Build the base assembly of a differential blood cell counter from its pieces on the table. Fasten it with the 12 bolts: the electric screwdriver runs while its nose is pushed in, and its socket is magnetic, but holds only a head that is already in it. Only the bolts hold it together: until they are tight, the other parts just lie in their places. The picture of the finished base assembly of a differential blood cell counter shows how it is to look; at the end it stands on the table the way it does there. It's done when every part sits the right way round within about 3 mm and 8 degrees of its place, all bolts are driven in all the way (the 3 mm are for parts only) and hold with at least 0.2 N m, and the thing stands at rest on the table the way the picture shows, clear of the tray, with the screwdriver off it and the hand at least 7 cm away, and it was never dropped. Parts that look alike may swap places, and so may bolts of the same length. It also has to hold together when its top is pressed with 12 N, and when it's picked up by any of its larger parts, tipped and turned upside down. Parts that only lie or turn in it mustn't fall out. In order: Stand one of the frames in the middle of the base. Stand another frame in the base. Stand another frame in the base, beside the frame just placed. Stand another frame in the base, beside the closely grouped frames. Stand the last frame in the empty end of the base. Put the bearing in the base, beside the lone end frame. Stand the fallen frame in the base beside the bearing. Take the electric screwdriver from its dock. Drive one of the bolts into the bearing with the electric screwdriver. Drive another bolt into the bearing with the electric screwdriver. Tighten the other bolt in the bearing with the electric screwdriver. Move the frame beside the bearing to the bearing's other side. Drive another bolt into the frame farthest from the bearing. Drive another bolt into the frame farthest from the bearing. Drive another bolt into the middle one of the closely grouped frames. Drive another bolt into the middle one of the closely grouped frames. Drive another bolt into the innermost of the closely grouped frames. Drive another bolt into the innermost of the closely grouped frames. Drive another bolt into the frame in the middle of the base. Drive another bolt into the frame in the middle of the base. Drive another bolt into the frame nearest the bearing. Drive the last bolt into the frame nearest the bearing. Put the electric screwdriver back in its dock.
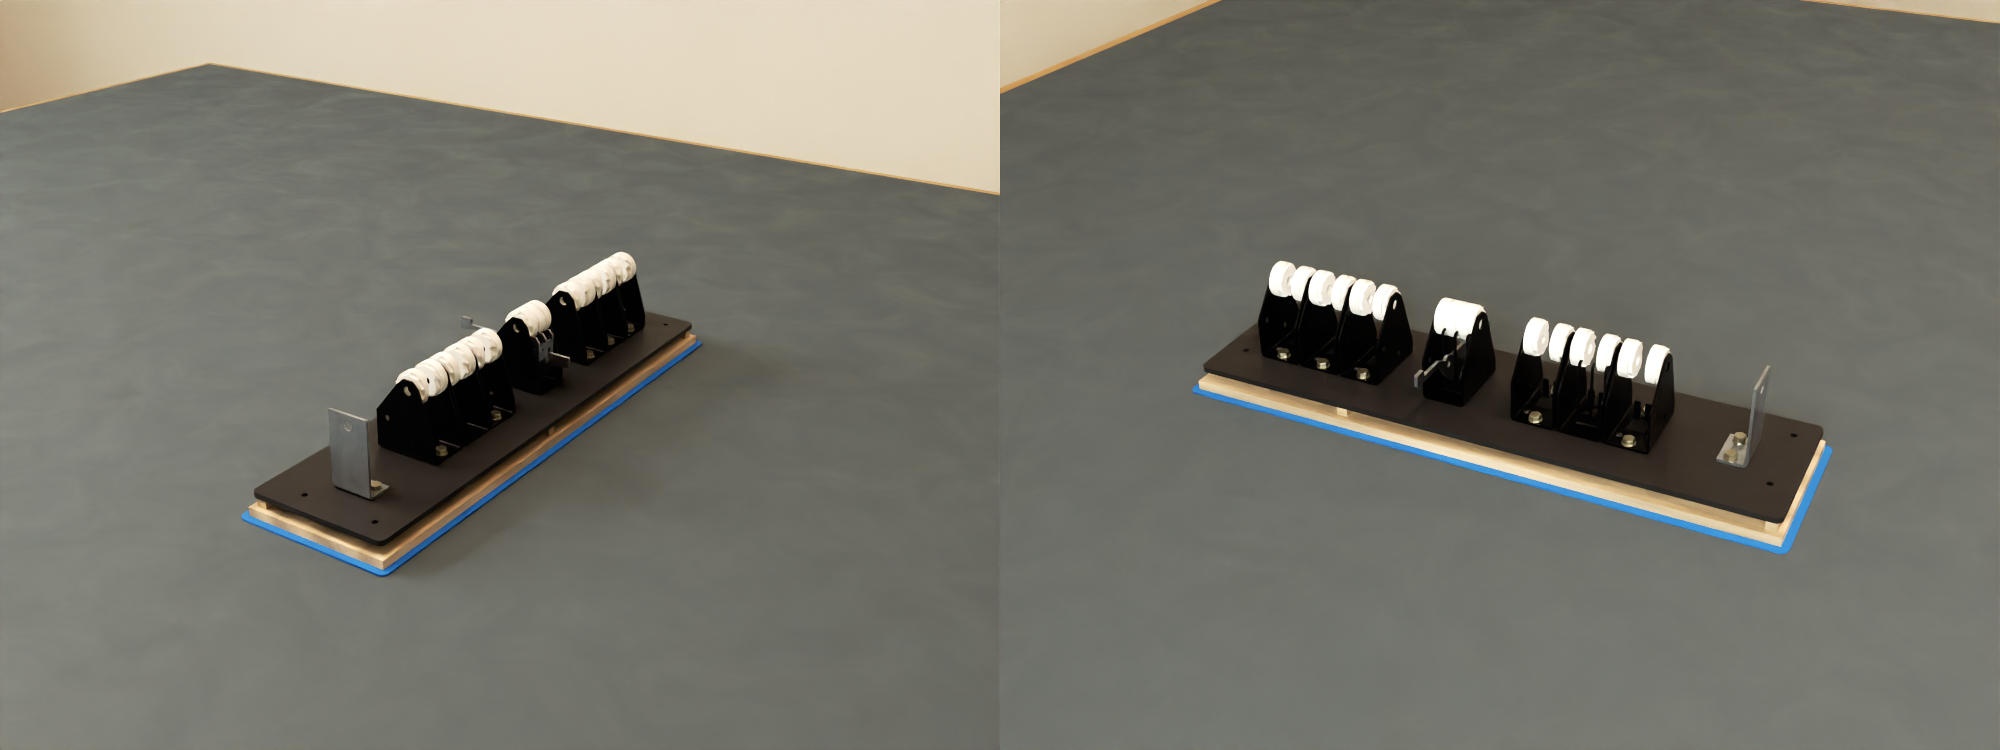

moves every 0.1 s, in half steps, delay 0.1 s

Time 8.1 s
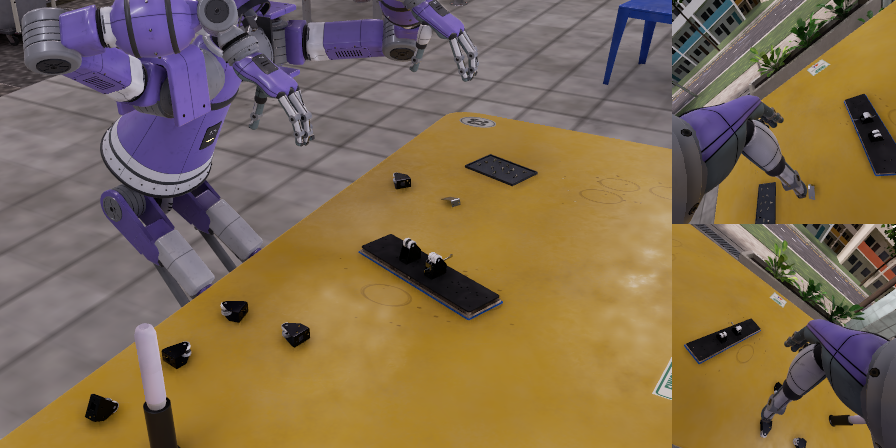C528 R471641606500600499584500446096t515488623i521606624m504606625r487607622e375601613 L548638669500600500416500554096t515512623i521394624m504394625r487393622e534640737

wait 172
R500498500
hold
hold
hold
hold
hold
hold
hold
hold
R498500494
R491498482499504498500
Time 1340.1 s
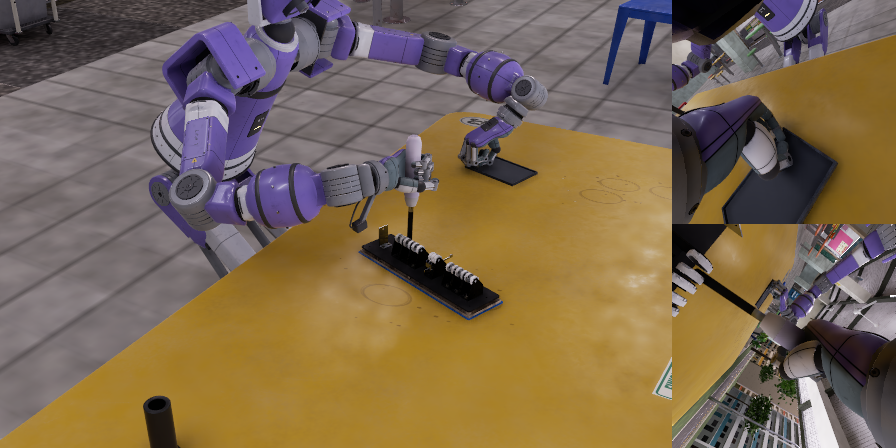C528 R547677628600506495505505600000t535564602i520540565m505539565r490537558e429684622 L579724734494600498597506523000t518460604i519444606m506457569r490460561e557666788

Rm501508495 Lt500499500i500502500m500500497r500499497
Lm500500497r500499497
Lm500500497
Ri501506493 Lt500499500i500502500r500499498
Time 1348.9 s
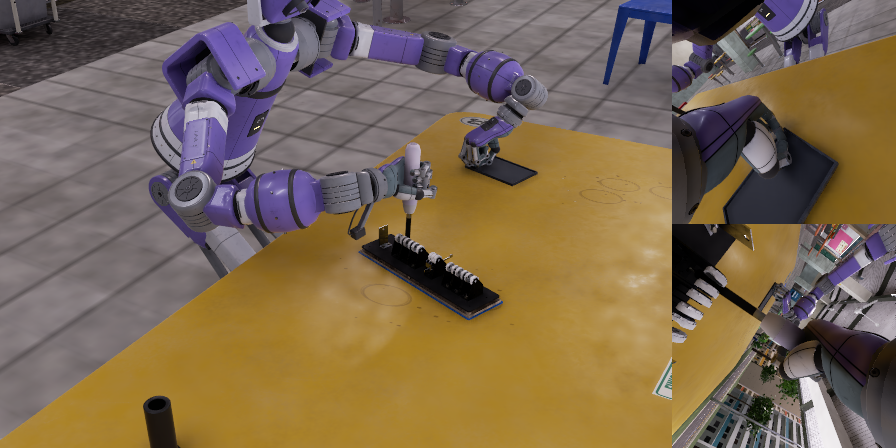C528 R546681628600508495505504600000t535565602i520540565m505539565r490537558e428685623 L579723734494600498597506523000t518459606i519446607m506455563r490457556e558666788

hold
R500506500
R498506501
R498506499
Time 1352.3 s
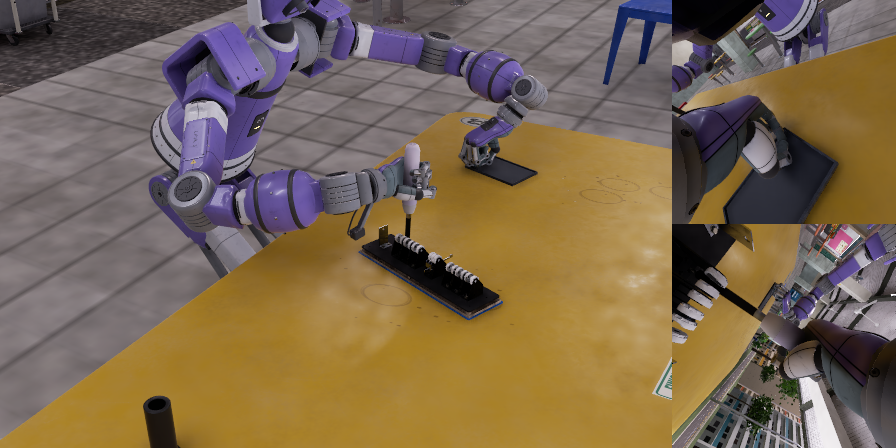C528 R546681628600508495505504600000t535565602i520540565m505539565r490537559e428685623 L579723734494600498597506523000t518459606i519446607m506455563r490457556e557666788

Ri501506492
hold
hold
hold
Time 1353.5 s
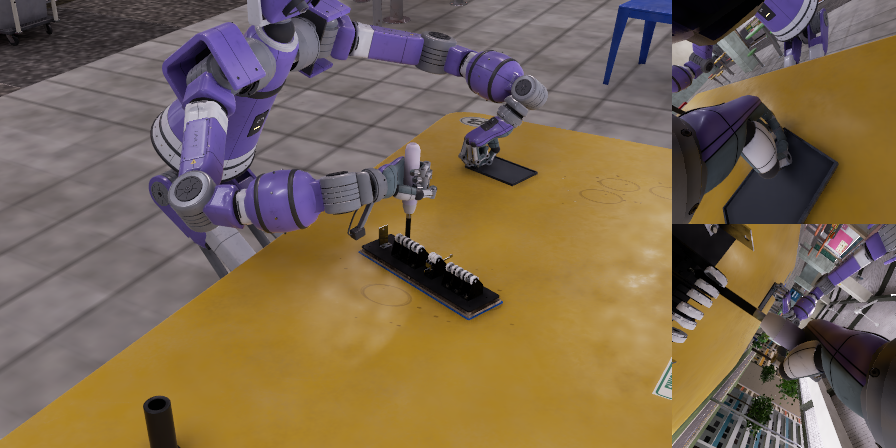C528 R546681628600508495505504600000t535565602i520540565m505539565r490537559e428685623 L579723734494600498597506523000t518459606i519446607m506455563r490457556e557666788

R503506497
R504506499
hold
R503506503r500507494
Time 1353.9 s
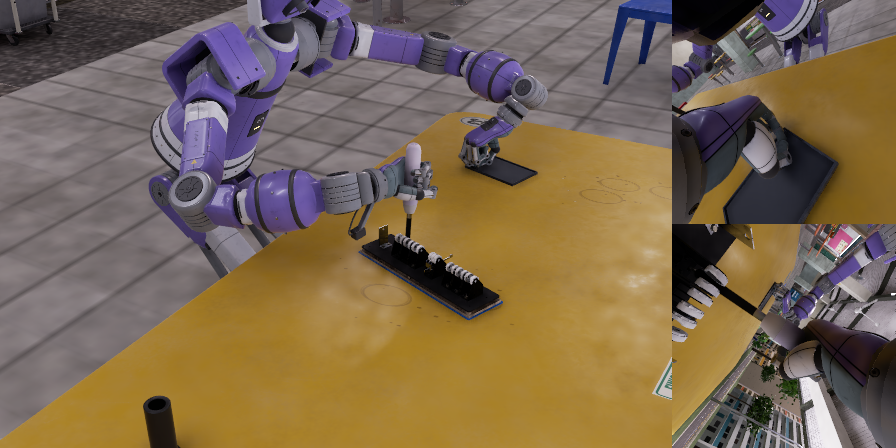C528 R546681628600508495505504600000t535565602i520540565m505539565r490537559e428685623 L579723734494600498597506523000t518459606i519446607m506455563r490457556e557666788

Rm501508494
R501506502
R499506502
R499506502i501506493
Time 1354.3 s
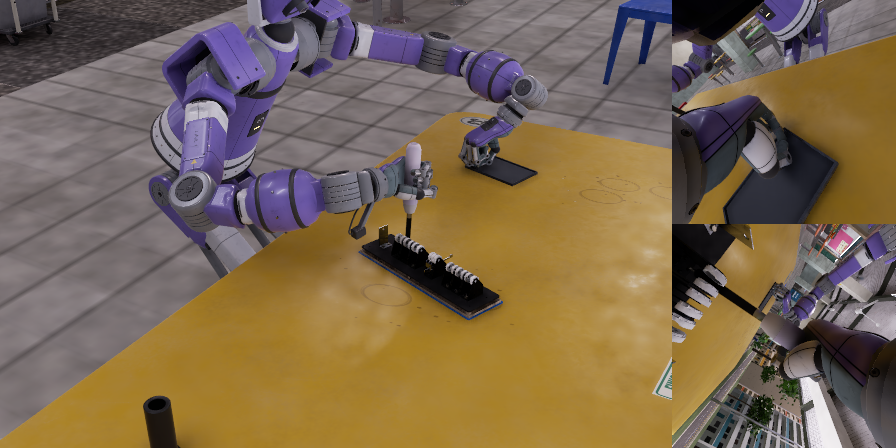C528 R546681628600508495505505600000t535565602i520540565m506539565r490537558e428685623 L579723734494600498597506523000t518459606i519446607m506455563r490457556e558666788

R499506502
R498506501
R498506501
R498508499
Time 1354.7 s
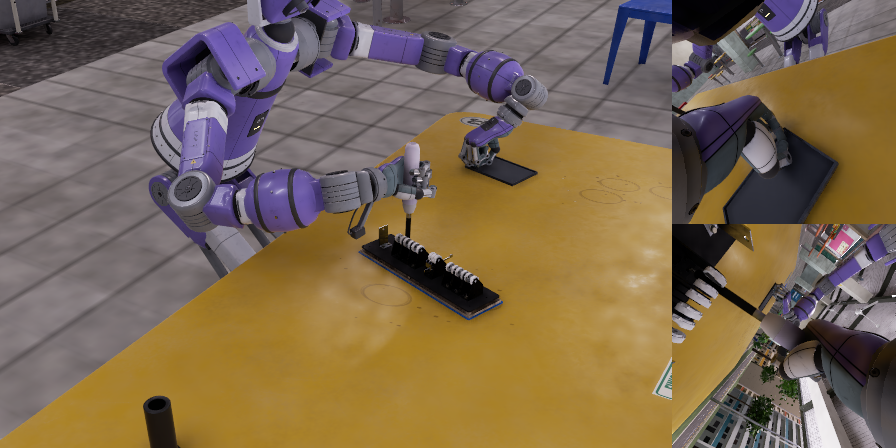C528 R546681628600508495504505600000t535565602i520540565m506539565r490537558e428685623 L579723734494600498597506523000t518459606i519446607m506455563r490457556e557666788

Rr499507495
R498506499
R499506498m499508495
R499506496
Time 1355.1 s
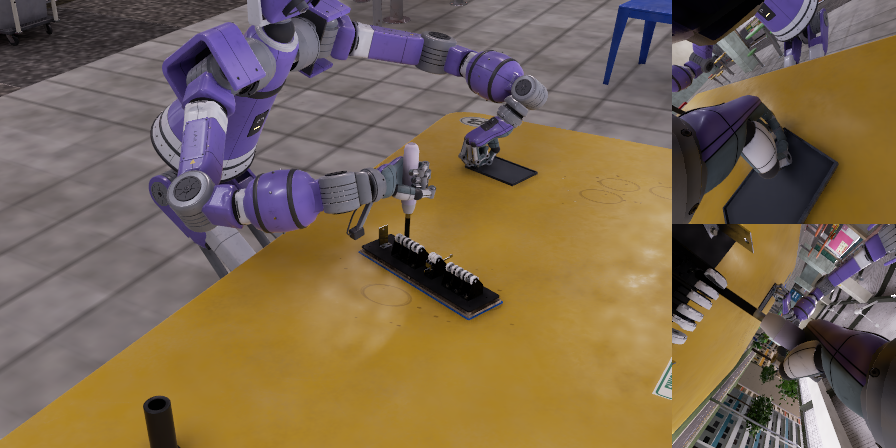C528 R545681628600508495504505600000t535565602i520540565m506539565r490537558e427685623 L579723734494600498597506523000t518459606i519446607m506455563r490457556e557666788

R501506496
hold
R503506497
hold
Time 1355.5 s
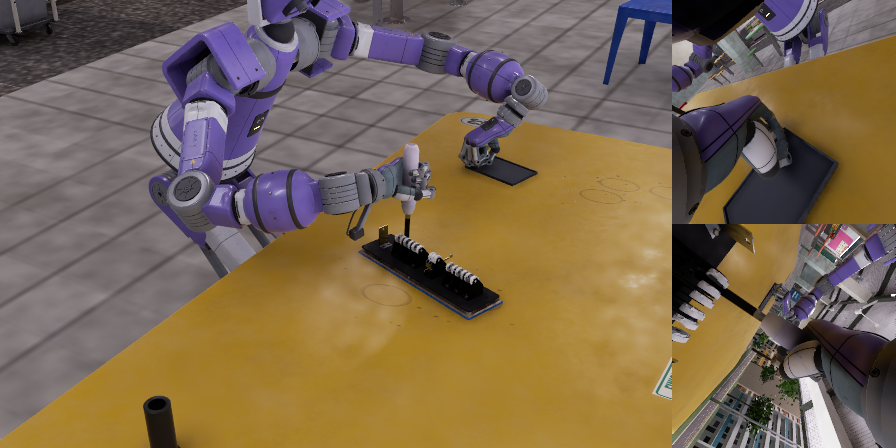C528 R546681627600508495504504600000t535565602i520540565m505539565r490537558e428685623 L579723734494600498597506523000t518459606i519446607m506455563r490457556e557666788

R503506497
R504506499
Rm501508494
R504506501
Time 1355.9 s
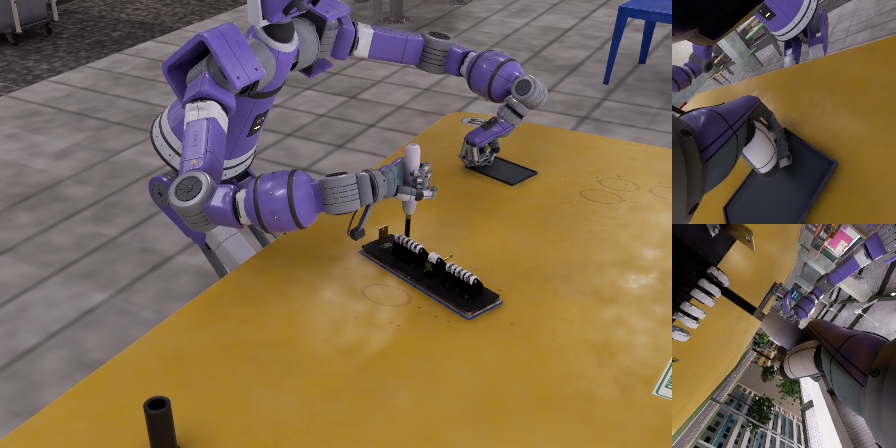C528 R546681627600508495505504600000t535565602i520540565m506539565r490537558e428685623 L579723734494600498597506523000t518459606i519446607m506455563r490457556e557666788

hold
R504506501
R504506501m500508495
R505506503
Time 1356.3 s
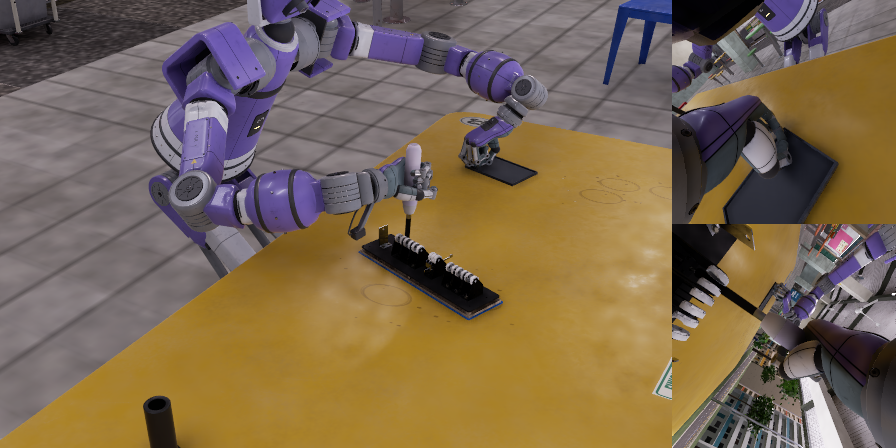C528 R546681627600508495505504600000t535565602i520540565m506539565r490537558e429685623 L579723734494600498597506523000t518459606i519446607m506455563r490457556e557666788

hold
R503506503r500507495
R503506503
R502506506
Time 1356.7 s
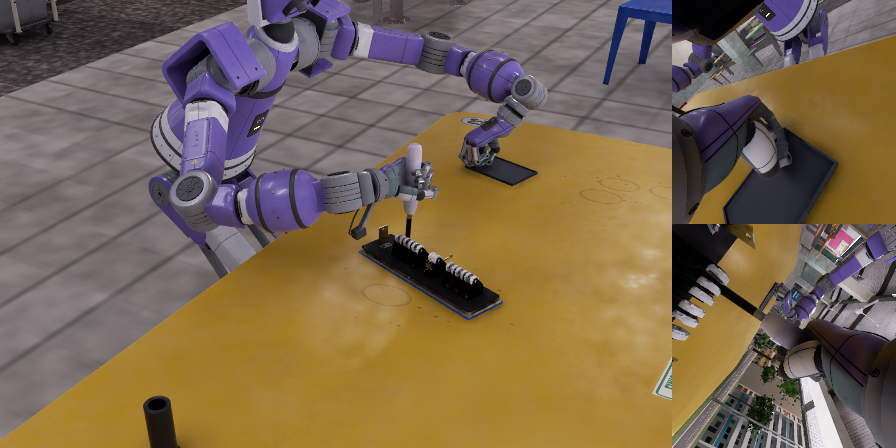C528 R547681628600508495505505600000t535565602i520540565m506539565r490537559e429685623 L579723734494600498597506523000t518459606i519446607m506455563r490457556e558666788

hold
R501506504
R501506504i500507494
R499506504
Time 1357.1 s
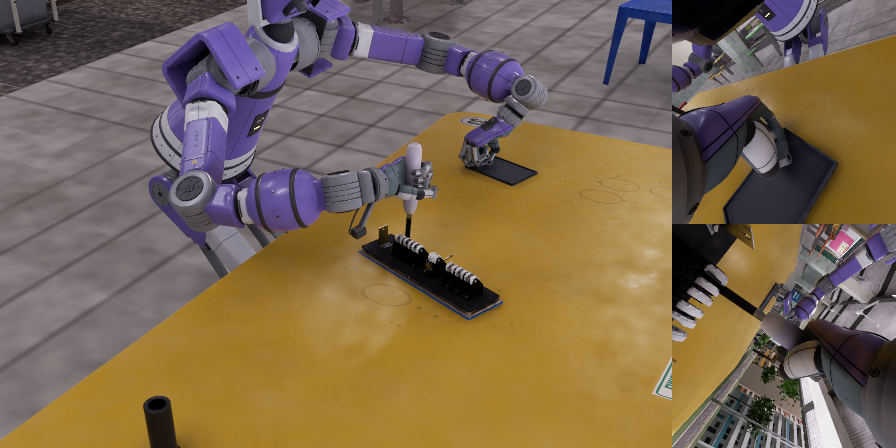C528 R546681628600508495504505600000t535565602i520540565m506539565r490537559e429684623 L579723734494600498597506523000t518459606i519446607m506455563r490457556e557666788

Rm499508494
R499506502
hold
R498502499i501506493
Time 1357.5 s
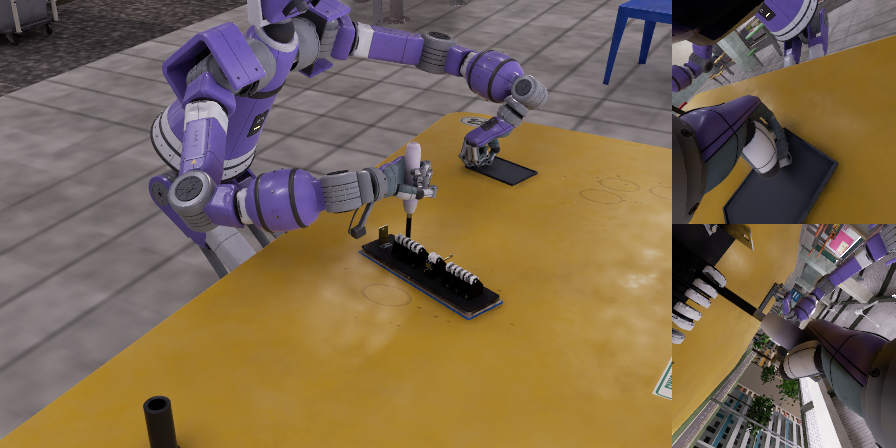C528 R546681629600508495504505600000t535565602i520540566m505539565r490537559e428685623 L579723734494600498597506523000t518459606i519446607m506455563r490457556e557666788

R499500496
R499500496r499507494
hold
Rm501508494
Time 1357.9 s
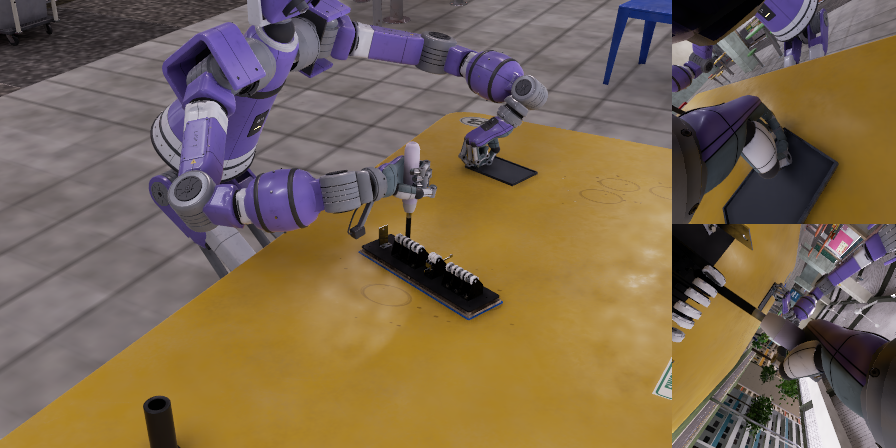C528 R546681628600507495504505600000t535565602i520540565m505539565r490537558e428685623 L579723734494600498597506523000t518459606i519446607m506455563r490457556e558666788

Li500504498
hold
hold
hold
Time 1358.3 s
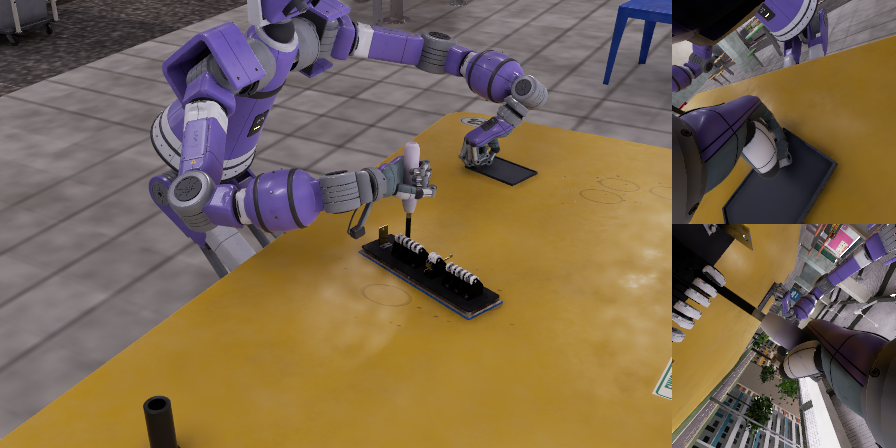C528 R546681628600507495505505600000t535565602i520540565m506539565r490537558e428685623 L579723735494600498597506523000t518459606i519446607m506455563r490457556e557666788

hold
R500498500
R500490500
R504482499
R506476500
R507484502m499508495
